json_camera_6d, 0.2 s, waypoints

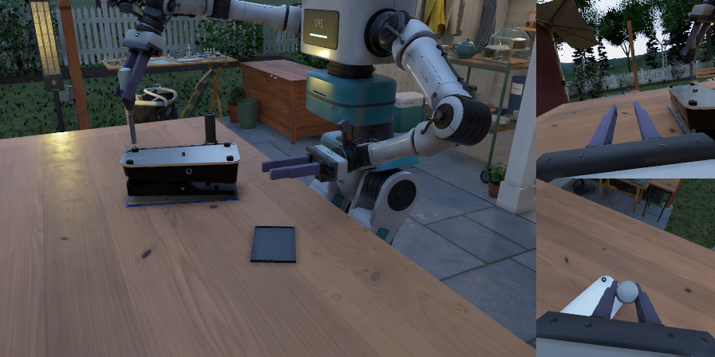R -377 -223 1181, -37 93 1, -68 -28 68, 37. L 7 -19 1040, -93 14 -34, -36 -36 86, 40. Base. Camera 1282, 0 -92 -38
{"right": {"position": [-0.377, -0.223, 1.181], "rotation": [-0.632, -0.242, -0.736, -0.680, -0.281, 0.677], "gripper": 0.037}, "left": {"position": [0.007, -0.019, 1.040], "rotation": [-0.002, -0.923, -0.385, -0.364, -0.358, 0.860], "gripper": 0.040}, "base": [0.000, 0.000, 0.000]}

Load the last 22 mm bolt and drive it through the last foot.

{"right": {"position": [-0.377, -0.220, 1.182], "rotation": [-0.632, -0.243, -0.736, -0.681, -0.280, 0.677], "gripper": 0.000}, "left": {"position": [0.007, -0.019, 1.040], "rotation": [-0.002, -0.923, -0.385, -0.364, -0.358, 0.860], "gripper": 0.040}, "base": [0.000, 0.000, 0.000]}
